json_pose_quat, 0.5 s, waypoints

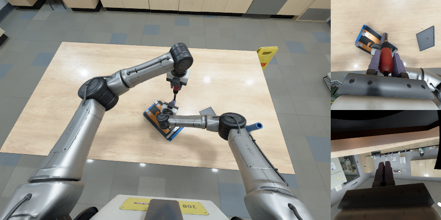R 528 -34 69, 85 -32 -42, 36 93 0, 2. L 541 -37 255, -1 -1 -100, -25 -97 1, 29. Base. Camera 216 3 735, 36 2 -93, 5 -100 0
{"right": {"position": [0.528, -0.034, 0.069], "rotation": [0.531, 0.153, 0.827, -0.098], "gripper": 0.002}, "left": {"position": [0.541, -0.037, 0.255], "rotation": [0.005, 0.992, -0.124, -0.005], "gripper": 0.029}, "base": [0.000, 0.000, 0.000]}

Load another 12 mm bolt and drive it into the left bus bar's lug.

{"right": {"position": [0.528, -0.033, 0.070], "rotation": [0.532, 0.153, 0.827, -0.098], "gripper": 0.013}, "left": {"gripper": 0.000}}
